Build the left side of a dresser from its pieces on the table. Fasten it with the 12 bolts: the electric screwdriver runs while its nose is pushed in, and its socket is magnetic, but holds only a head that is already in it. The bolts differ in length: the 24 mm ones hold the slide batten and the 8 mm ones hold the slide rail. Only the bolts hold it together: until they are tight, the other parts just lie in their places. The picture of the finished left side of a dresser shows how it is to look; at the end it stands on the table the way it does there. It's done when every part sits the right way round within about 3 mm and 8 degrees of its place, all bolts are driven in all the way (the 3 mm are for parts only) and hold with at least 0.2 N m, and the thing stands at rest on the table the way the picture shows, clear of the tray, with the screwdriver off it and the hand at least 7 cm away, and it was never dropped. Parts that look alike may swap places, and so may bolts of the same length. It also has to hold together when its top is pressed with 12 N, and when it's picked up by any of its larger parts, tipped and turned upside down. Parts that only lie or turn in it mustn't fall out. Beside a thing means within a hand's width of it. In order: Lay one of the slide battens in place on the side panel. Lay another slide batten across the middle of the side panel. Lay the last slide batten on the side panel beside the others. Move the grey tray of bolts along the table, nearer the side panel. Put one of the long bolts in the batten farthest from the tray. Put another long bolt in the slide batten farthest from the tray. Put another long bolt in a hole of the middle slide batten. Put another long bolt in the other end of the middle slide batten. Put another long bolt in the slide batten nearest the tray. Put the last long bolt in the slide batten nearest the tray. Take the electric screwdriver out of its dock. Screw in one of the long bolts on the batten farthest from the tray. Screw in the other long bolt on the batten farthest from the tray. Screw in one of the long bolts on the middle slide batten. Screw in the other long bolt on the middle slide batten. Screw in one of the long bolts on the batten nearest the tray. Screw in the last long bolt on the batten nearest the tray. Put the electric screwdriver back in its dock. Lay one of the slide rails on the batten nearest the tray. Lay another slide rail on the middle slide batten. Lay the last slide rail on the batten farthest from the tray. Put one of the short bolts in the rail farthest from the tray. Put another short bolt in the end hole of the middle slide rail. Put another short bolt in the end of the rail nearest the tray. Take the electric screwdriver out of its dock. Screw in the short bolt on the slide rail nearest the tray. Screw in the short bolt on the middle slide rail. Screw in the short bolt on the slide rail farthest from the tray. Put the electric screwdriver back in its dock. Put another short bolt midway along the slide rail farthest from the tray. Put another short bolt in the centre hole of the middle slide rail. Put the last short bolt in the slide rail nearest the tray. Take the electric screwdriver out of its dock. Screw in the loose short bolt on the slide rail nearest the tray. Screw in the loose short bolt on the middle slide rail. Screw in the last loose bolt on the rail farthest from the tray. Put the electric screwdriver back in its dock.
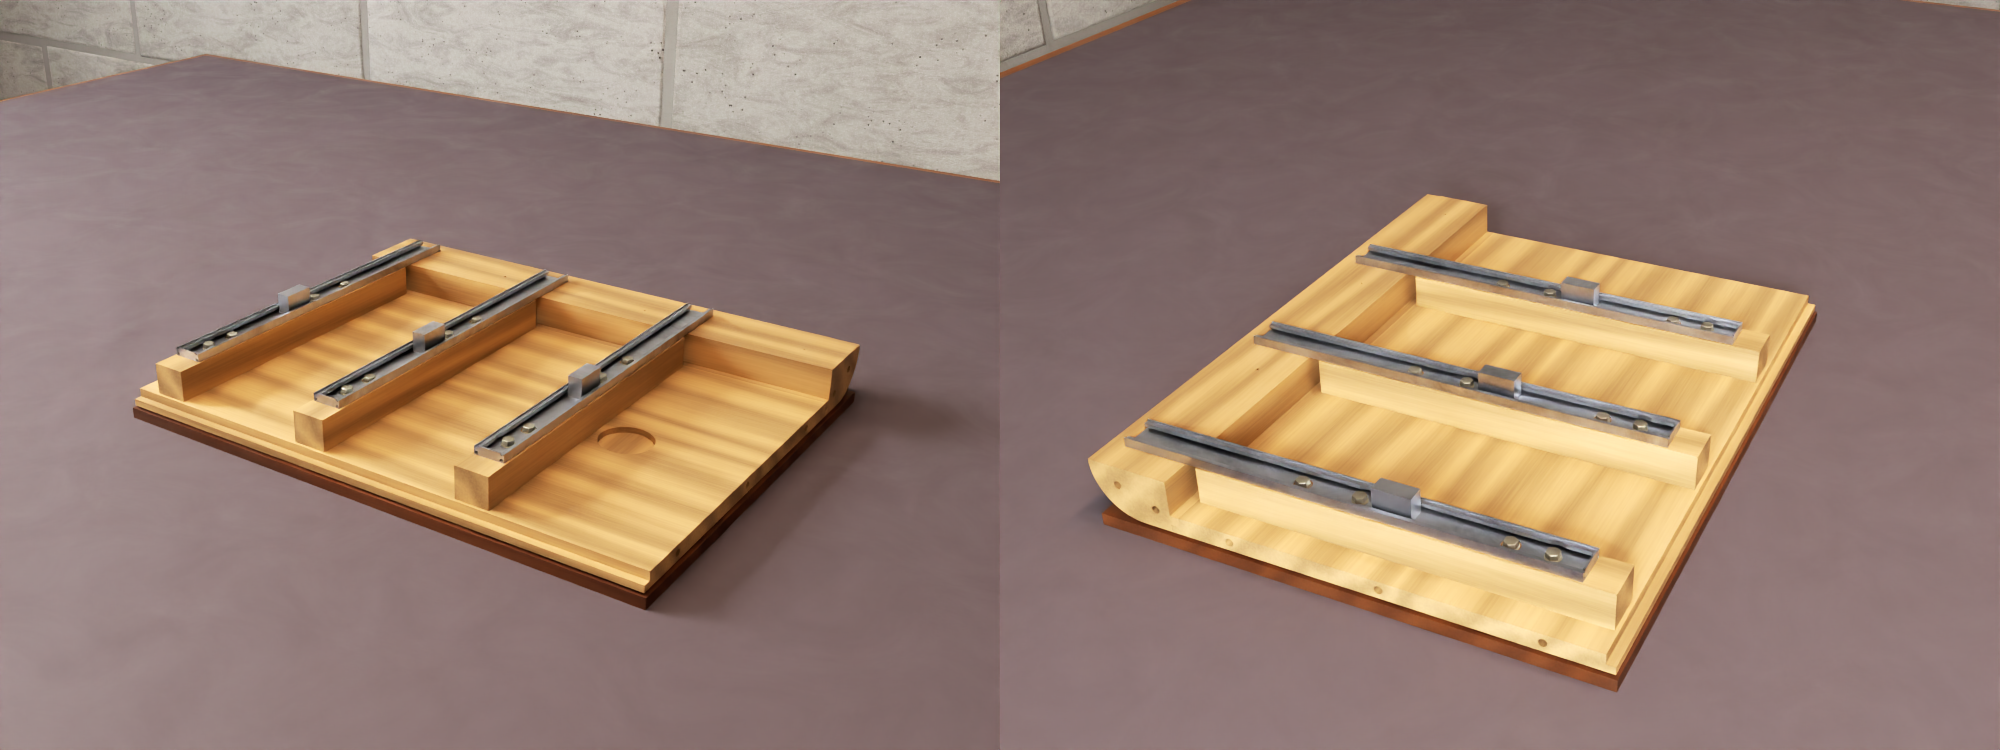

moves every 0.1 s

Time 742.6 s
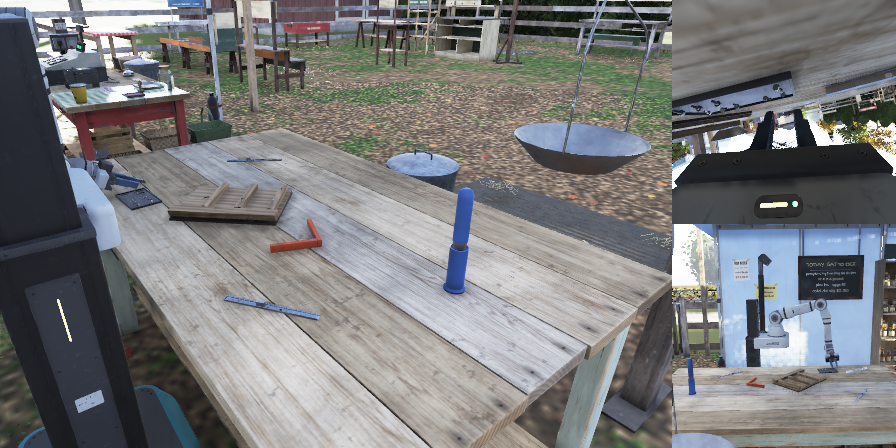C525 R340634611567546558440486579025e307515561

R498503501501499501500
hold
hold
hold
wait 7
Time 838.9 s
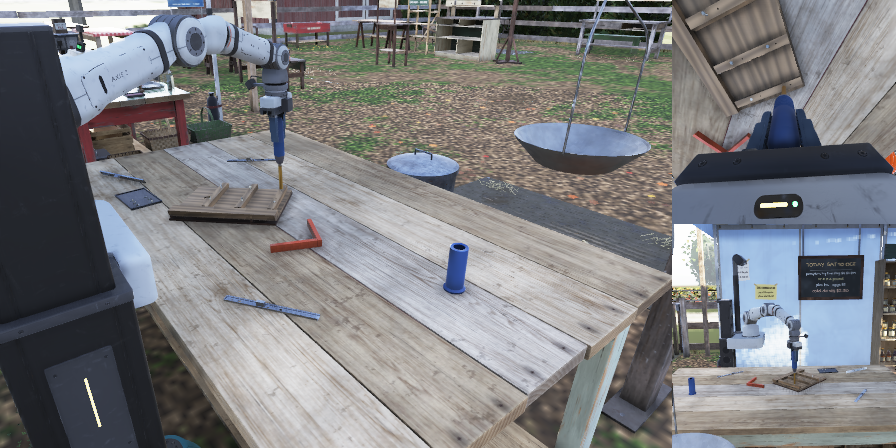C525 R459594596500600500538500592031e420518514

hold
hold
R500509500
hold
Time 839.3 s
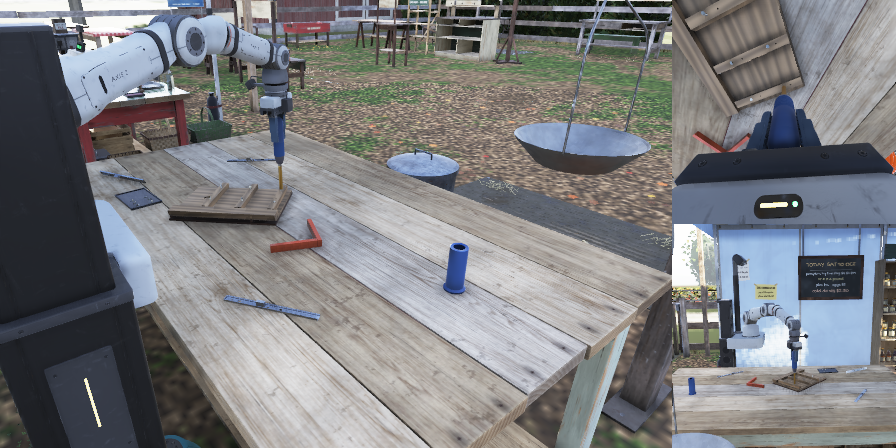C525 R459594596500600500538500592031e420518514

hold
hold
R500509500
hold
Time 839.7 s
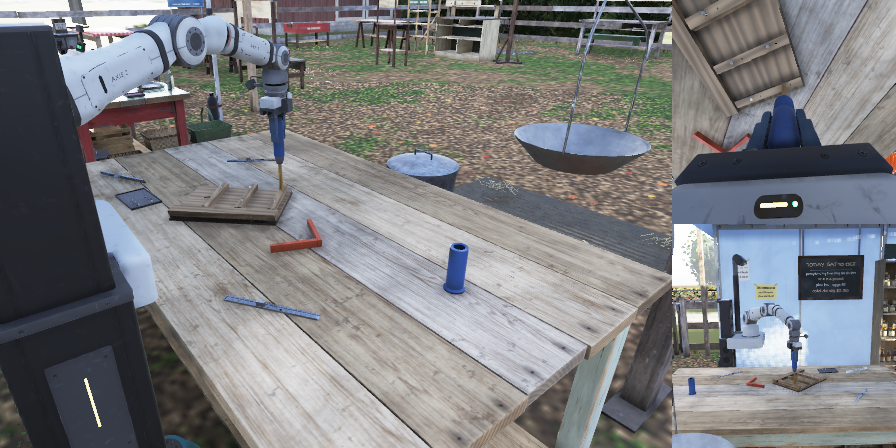C525 R459594596500600500538500592031e420518514

hold
hold
R500509500
hold
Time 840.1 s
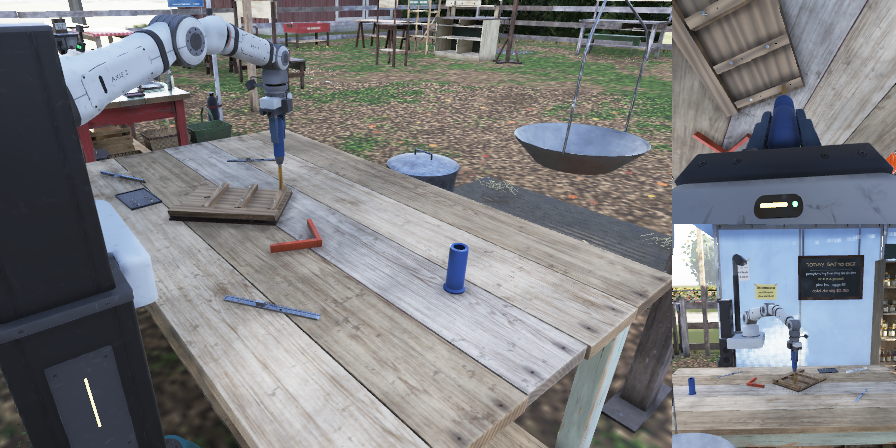C525 R459594596500600500538500592031e420518514

hold
R500509500
hold
R500509500
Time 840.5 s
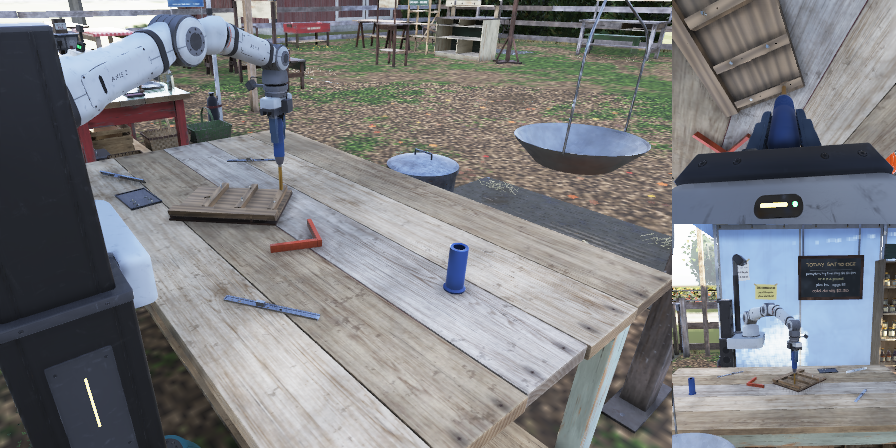C525 R459595596500600500538500592031e420518514

hold
hold
R500509500
hold
